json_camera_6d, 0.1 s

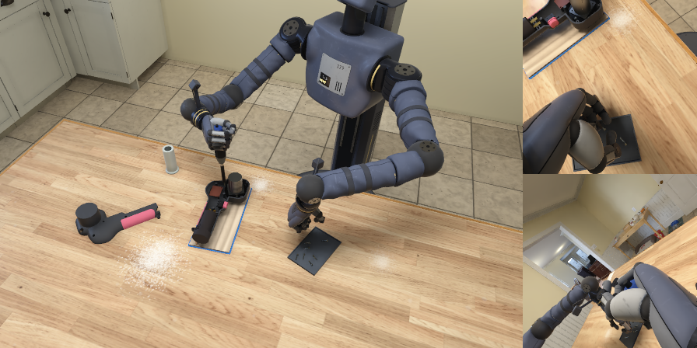R -61 -109 1147, 96 21 -20, -29 62 -73, 0, tips 36 65 102, 20 39 68, 6 37 69, -9 32 68, -21 29 65. L 156 145 1198, 57 56 61, 77 -11 -62, 4, tips 18 -33 106, 18 -60 108, 7 -44 74, -10 -40 66, -22 -39 59. Base. Camera 1016, 0 -71 -70
{"right": {"position": [-0.061, -0.109, 1.147], "rotation": [0.025, -0.755, -0.655, -0.288, 0.622, -0.728], "gripper": 0.000, "thumb": [0.036, 0.065, 0.102], "index": [0.020, 0.039, 0.068], "middle": [0.006, 0.037, 0.069], "ring": [-0.009, 0.032, 0.068], "little": [-0.021, 0.029, 0.065]}, "left": {"position": [0.156, 0.145, 1.198], "rotation": [0.285, -0.822, 0.494, 0.774, -0.107, -0.624], "gripper": 0.004, "thumb": [0.018, -0.033, 0.106], "index": [0.018, -0.060, 0.108], "middle": [0.007, -0.044, 0.074], "ring": [-0.010, -0.040, 0.066], "little": [-0.022, -0.039, 0.059]}, "base": [0.000, 0.000, 0.000]}

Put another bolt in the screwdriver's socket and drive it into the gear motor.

{"right": {"position": [-0.060, -0.101, 1.154], "rotation": [0.038, -0.754, -0.655, -0.287, 0.620, -0.730], "gripper": 0.000, "thumb": [0.033, 0.074, 0.097], "index": [0.019, 0.045, 0.053], "middle": [0.006, 0.044, 0.053], "ring": [-0.009, 0.039, 0.047], "little": [-0.022, 0.040, 0.049]}, "left": {"position": [0.167, 0.161, 1.201], "rotation": [0.546, -0.769, 0.331, 0.659, 0.150, -0.737], "gripper": 0.004, "thumb": [0.018, -0.033, 0.106], "index": [0.018, -0.061, 0.107], "middle": [0.007, -0.044, 0.074], "ring": [-0.010, -0.040, 0.066], "little": [-0.022, -0.039, 0.060]}, "base": [0.000, 0.000, 0.000]}
